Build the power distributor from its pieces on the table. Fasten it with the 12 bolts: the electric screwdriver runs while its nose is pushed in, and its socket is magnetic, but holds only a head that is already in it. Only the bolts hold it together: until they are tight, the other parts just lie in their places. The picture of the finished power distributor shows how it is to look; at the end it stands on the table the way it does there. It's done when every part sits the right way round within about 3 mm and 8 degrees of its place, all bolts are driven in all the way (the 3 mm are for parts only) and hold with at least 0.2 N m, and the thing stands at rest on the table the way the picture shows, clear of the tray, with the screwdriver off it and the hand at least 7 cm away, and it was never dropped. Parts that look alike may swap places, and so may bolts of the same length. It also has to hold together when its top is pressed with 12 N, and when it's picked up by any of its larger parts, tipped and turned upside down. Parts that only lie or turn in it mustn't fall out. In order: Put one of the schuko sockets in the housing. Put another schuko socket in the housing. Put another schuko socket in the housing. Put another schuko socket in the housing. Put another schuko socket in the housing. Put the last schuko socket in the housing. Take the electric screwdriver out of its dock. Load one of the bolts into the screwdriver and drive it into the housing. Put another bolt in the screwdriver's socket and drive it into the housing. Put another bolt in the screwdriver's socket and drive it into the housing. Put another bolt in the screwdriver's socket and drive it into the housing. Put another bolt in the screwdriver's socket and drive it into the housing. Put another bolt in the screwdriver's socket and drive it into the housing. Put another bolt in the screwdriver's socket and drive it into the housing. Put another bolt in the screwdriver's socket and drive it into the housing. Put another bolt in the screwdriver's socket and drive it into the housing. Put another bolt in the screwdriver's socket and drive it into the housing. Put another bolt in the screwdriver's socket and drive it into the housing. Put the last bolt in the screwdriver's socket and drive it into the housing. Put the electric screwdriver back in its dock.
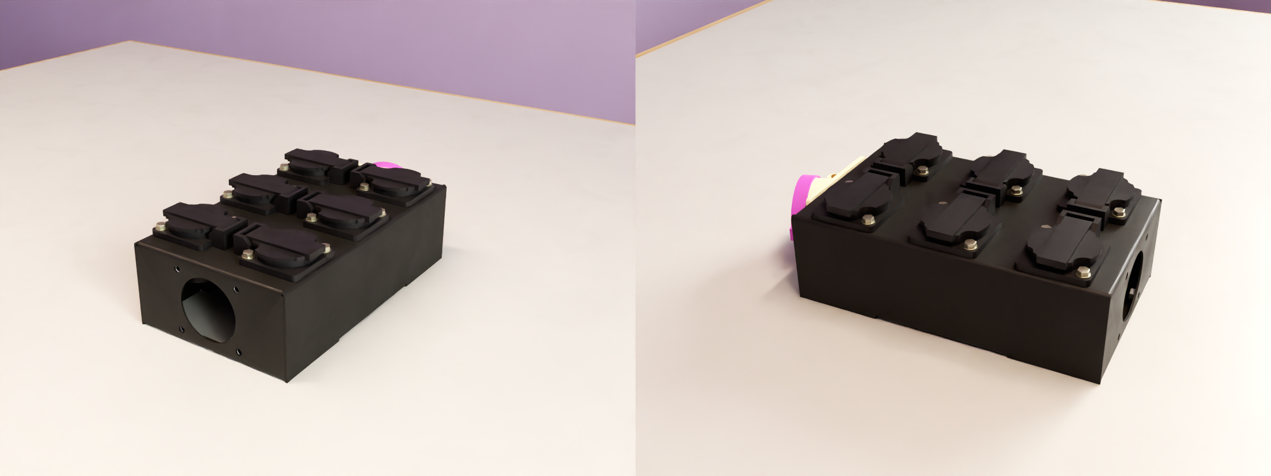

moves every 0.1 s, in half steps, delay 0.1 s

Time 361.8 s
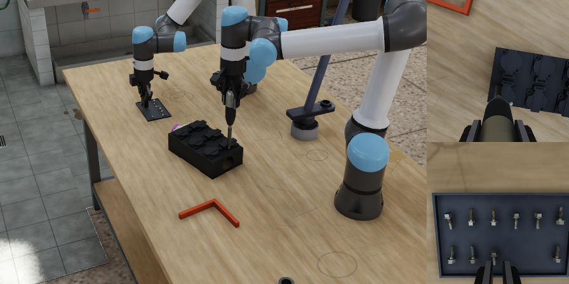C534 R442787750499600498540499408010 L520733659500600498422501563034

L500512500
L500512500
L500512500
hold
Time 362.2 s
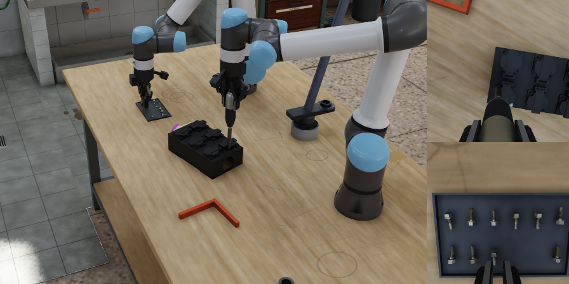C534 R442787750499600498540499408010 L520734659500600499422501563034

hold
L503510499
L500510500499500502500
L500510500
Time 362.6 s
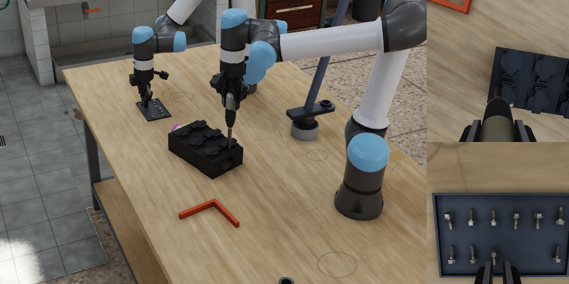C534 R442787750499600498540499408010 L520734659500600498422501563034

hold
hold
L501510498
L501510498
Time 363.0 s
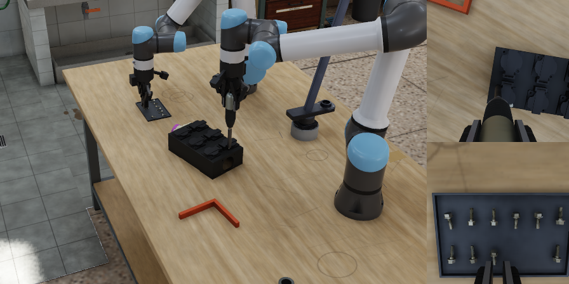C534 R442787750499600498540499408010 L520735659500600498422501562034

hold
hold
L500512500
hold
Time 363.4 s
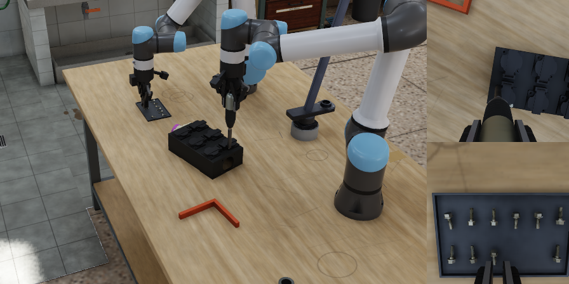C534 R442787750499600498540499408010 L520735659500600498422501562034

hold
hold
L501510498
hold
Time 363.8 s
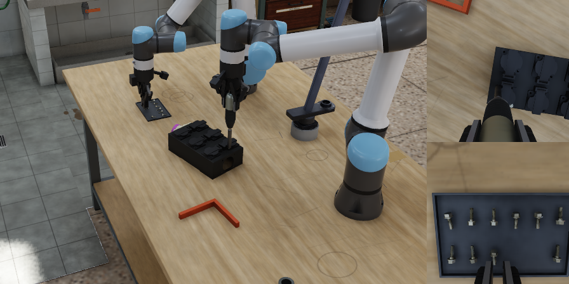C534 R442787750499600498540499408010 L520735659500600498422501562034

L501510498
hold
L500512500
hold
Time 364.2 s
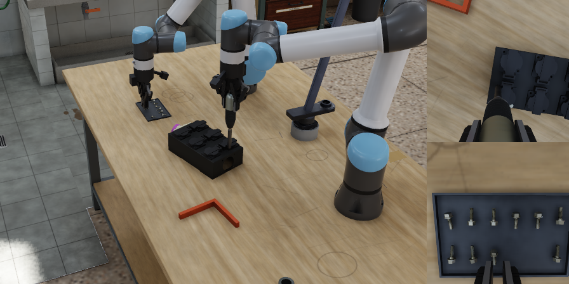C534 R442787750499600498540499408010 L520735659500600498422501562034

hold
hold
hold
hold
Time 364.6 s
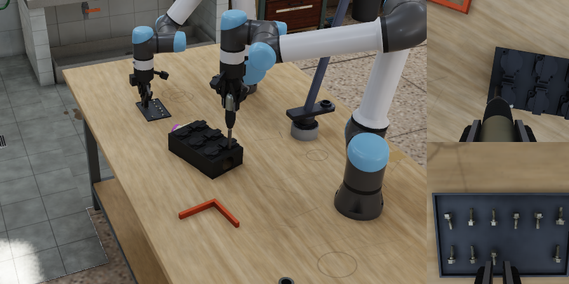C534 R442787750499600498540499408010 L520735659500600498422501562034

hold
L501510498
hold
L501512498
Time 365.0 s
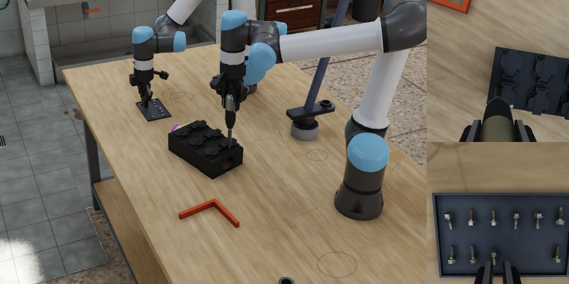C534 R442787750499600498540499408010 L520736659500600499422501562034

hold
L500510500
hold
hold
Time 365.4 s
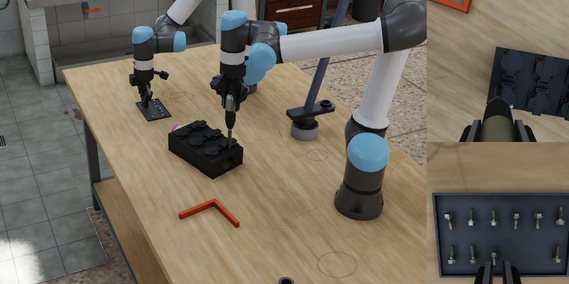C534 R442787750499600498540499408010 L520736659500600498422501562034

hold
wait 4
L501506498
L501498498
L500480500
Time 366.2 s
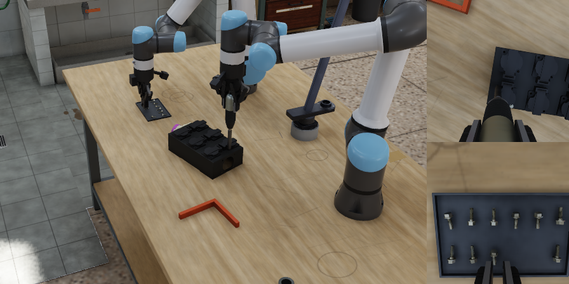C534 R442787750499600498540499408010 L520735659500600499422501563034

L501462503
L490452527499498502500
L474456557500494500500
L465470580499490497500
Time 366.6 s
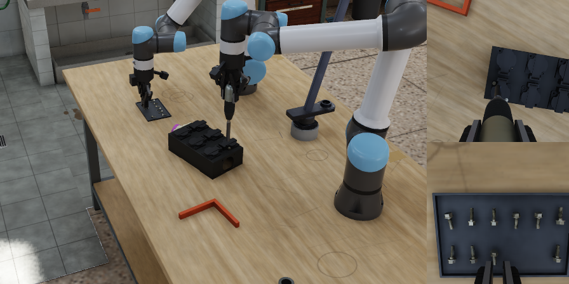C534 R442787750499600498540499408010 L517726665499600498421501561034

L463480590501490498500
L459484595502488501500
L457486599502488501500
L458486597502488501500
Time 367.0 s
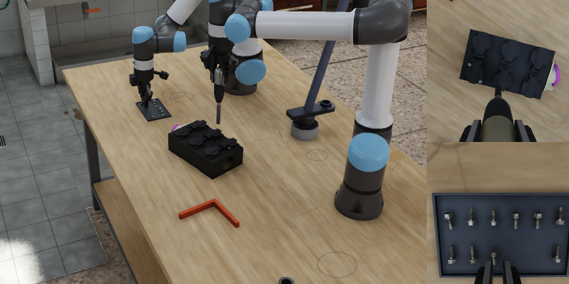C534 R442787750499600499540499408010 L509723685500600497416502554034

L458486597502488501500
L459486595502490501500
L460486594503490499500
L467488576503490499500
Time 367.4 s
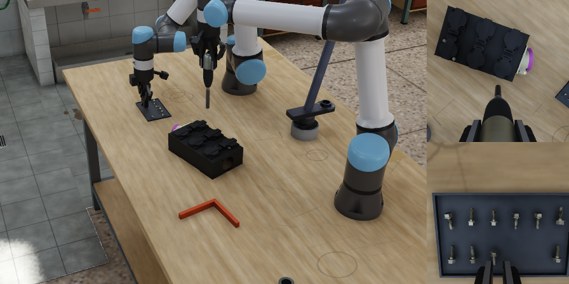C534 R442787750499600499540499408010 L500720707500600497411501546034

L477492554
L489496528502498501500
hold
hold
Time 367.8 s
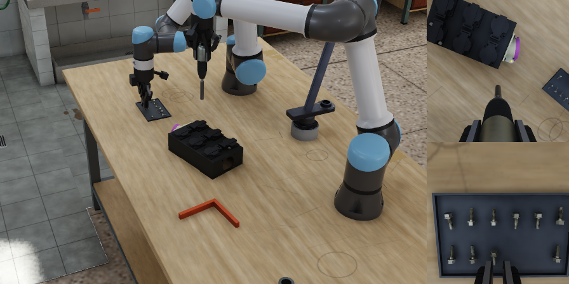C534 R442787750499600498540499408010 L497719714500600498410501544034

hold
hold
hold
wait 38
R497504501
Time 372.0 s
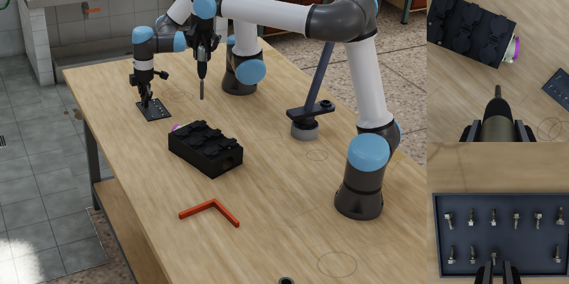C534 R442787750499600498540499408010 L497719714500600498410501544034

R494508501
R494510501
R497508501
R500508500
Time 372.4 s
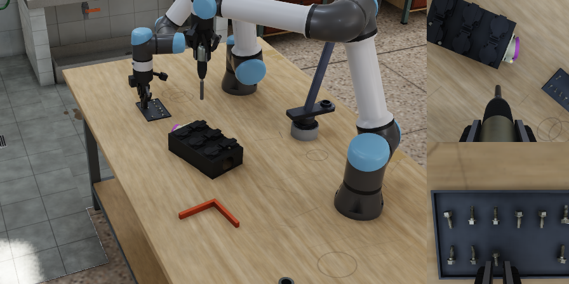C534 R441789750499600498540499408010 L497719714500600498410501544034

R500508500
R500508500
R500508500
R500506500
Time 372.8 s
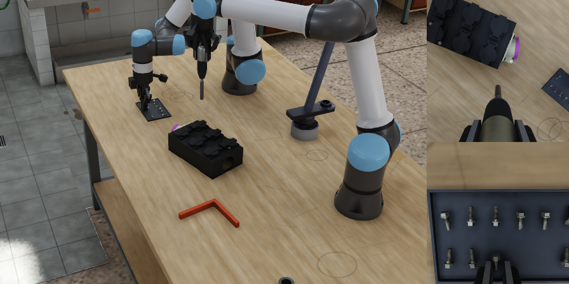C534 R441791750499600499540499408010 L497719714500600498410501544034

R500500500
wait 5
R500500500500500500490
hold
hold
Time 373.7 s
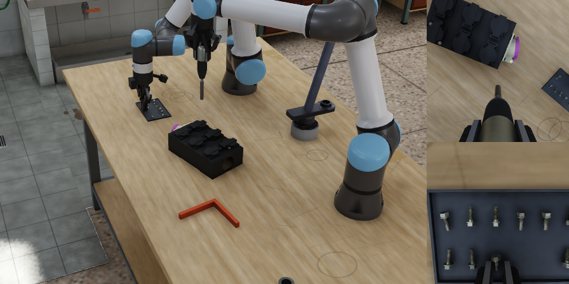C534 R441791750499600499540499408003 L497719714500600498410501544034

hold
hold
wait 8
R500498500
R500486500
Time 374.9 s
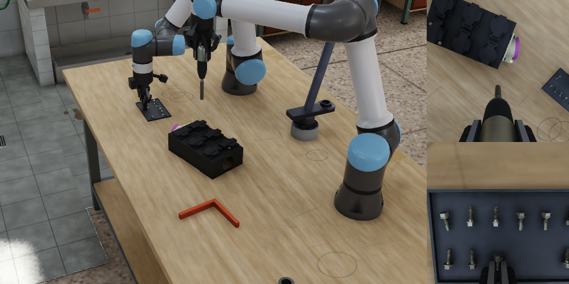C534 R441790750499600498540499408003 L497719714500600498410501544034

R501472498
R513464492496504488500
R526462481493508474500
R534470477493510467500
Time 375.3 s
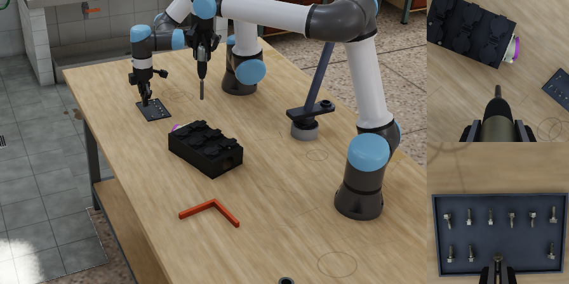C534 R444784748507600496537494407003 L497719714500600498410501544034

R538482475492510464500
R540488476491512463500
R541490474494514462500
R542490475494514462500
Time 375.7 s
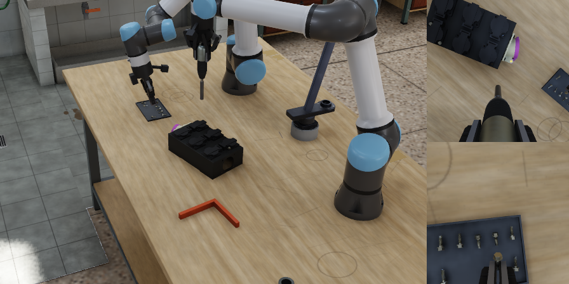C534 R452780743531594489526481405003 L497719714500600498410501544034

R542488475494514462500
R540488476495514463500
R540490476498514463500
R540488476498516463500
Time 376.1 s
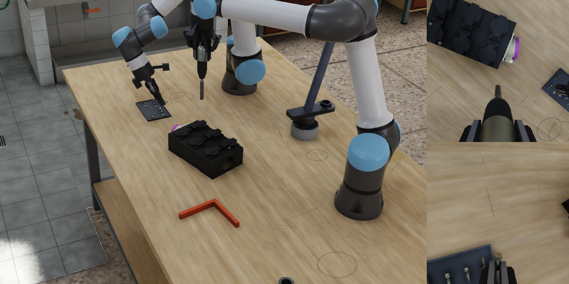C534 R461778738554583482509473404003 L497719714500600498410501544034

R538488475497516465500
R537488472500516464500
R536490474500516464500
R537490476501516462500
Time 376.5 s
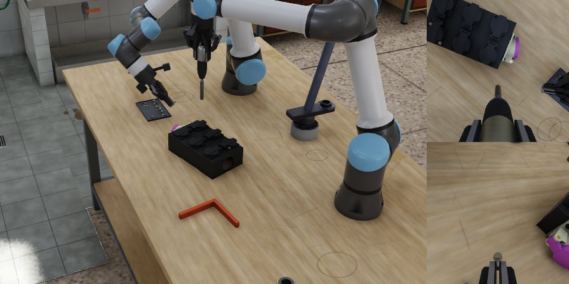C534 R469775732570567475491473404003 L497719714500600498410501544034

R537490476502518463500
R537490476504518464500
R537488476504516464500
R537488476504516464500
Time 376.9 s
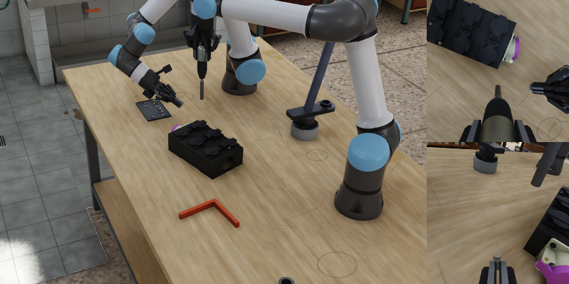C534 R478773727582547467473481406003 L497719714500600498410501544034

R537488476506516466500
R538488475507516464500
R539486473506516466500
R544482474505514474500
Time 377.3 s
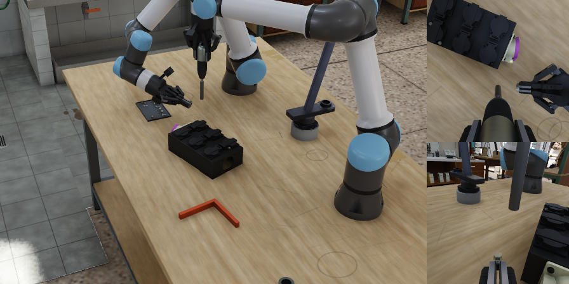C534 R486770722587527459459494409003 L497719714500600498410501544034

R546480473505510482500
R539482477
R526488486501502496500
R513494494
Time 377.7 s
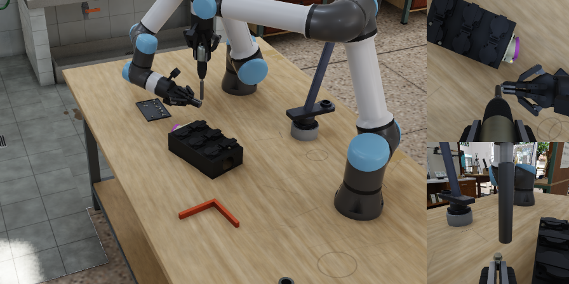C534 R494766717587521455454500411003 L497719714500600498410501544034

R506498499
hold
hold
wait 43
L501498503500502500500
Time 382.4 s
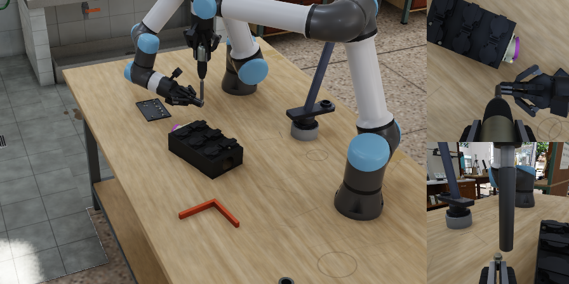C534 R495766717587520455454500411003 L497719714500600498410501544034

L503500509500508500500
L504502512500512500500
L503504507500514500500
L502504501500512500500
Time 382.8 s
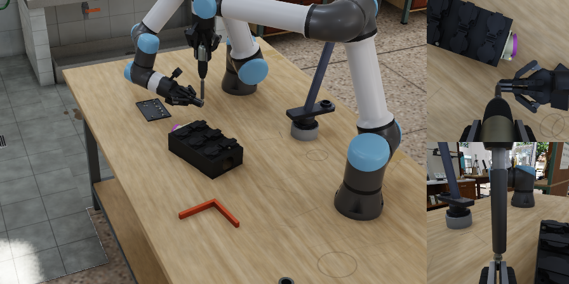C534 R495766717587520455454500411003 L497720716500600498414501551034

L500504500
R500498500 L500502500500502500500
L500504500
hold
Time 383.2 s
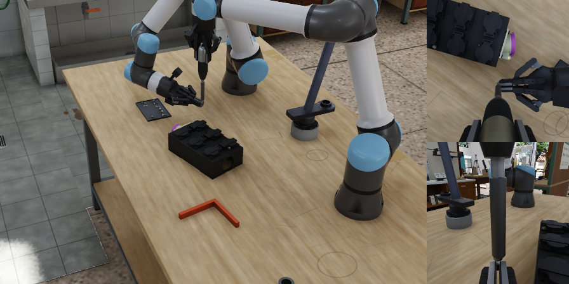C534 R495766717587520455454500411003 L497721716500600498415501553034

L500502500
L500500500500498500500
L500500500500494500500
L500500500500494500500
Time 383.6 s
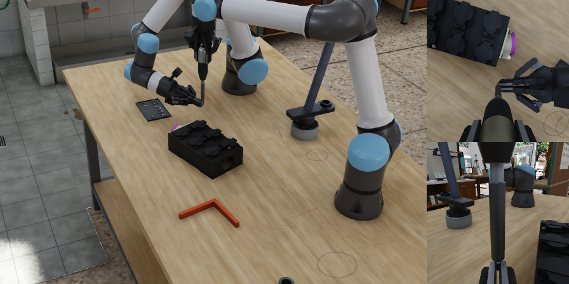C534 R495766717587520455454500411003 L497722716500600499414501552034

L500500500500508500500
L500500500500518500500
hold
hold
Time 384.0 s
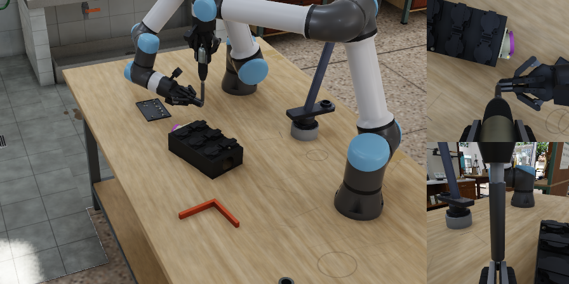C534 R495766717587521455454500411003 L497722716500600499418501557034

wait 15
R500500500500500500514
R500500500500500500504
hold
hold
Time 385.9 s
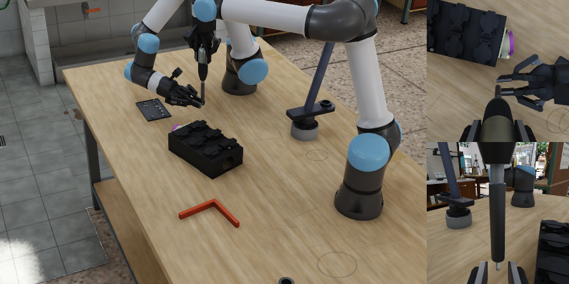C534 R495766717587521455454500411011 L497722716500600498418501557034

hold
hold
hold
hold
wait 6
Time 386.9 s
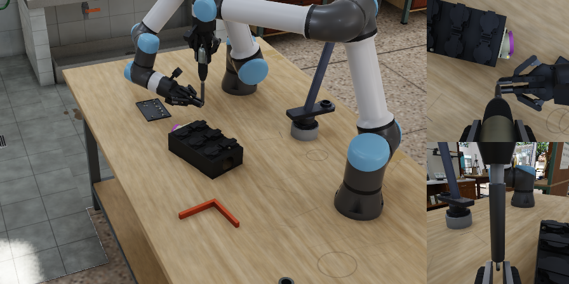C534 R495766717587521455454500411010 L497722716500600499418501557034

hold
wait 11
R496502502 L500494500
R483506508 L500486500
R471508515503500499500 L503484488500502500500
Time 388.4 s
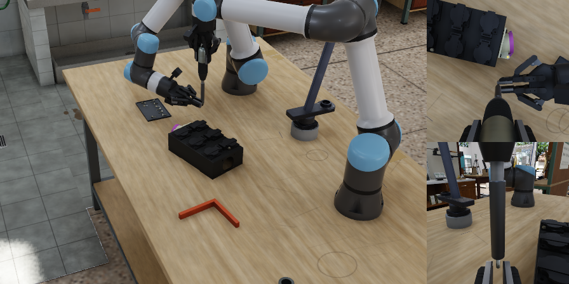C534 R493767718587521455454500411010 L497721716500600499418501557034

R461510523513500502500 L515492452
R458512525522500503500 L526502419500504500500
R465510525531502504500 L534508405
R476508522536504504500 L534512405498504499500
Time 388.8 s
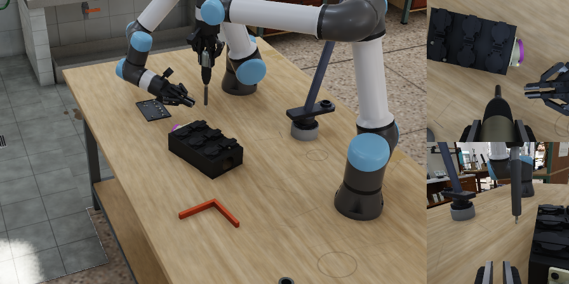C534 R485769723586528458453513412010 L502721701500600499420500559034

R478506519537504505500 L530516410
R478506519537506505500 L525520428498502499500
R480506520534508506500 L514520464
R479506522536508507500 L505518489
